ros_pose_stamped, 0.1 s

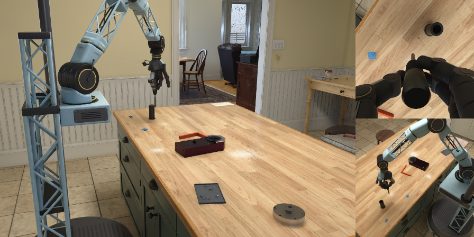R 554 479 999, 0 5 -100, 78 63 3, 17, tips 0 -23 175, 30 12 177, 0 17 178, -30 95 176. Camera -14 -1526 1362, 32 91 -26, 94 -33 0
pose: {position: {x: 0.5535, y: 0.4793, z: 0.9990}, orientation: {x: -0.429, y: -0.903, z: -0.022, w: 0.010}}
gripper: {position: 0.0165}
thumb: {thumb_x: 0.0000, thumb_y: -0.0225, thumb_z: 0.1754}
index: {index_x: 0.0303, index_y: 0.0118, index_z: 0.1774}
middle: {middle_x: 0.0000, middle_y: 0.0173, middle_z: 0.1776}
ring: {ring_x: -0.0303, ring_y: 0.0951, ring_z: 0.1763}

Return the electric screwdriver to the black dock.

pose: {position: {x: 0.5543, y: 0.5301, z: 1.0027}, orientation: {x: -0.397, y: -0.917, z: -0.027, w: 0.013}}
gripper: {position: 0.0020}
thumb: {thumb_x: 0.0000, thumb_y: -0.0028, thumb_z: 0.1676}
index: {index_x: 0.0303, index_y: -0.0013, index_z: 0.1715}
middle: {middle_x: 0.0000, middle_y: -0.0011, middle_z: 0.1699}
ring: {ring_x: -0.0303, ring_y: 0.0948, ring_z: 0.1765}
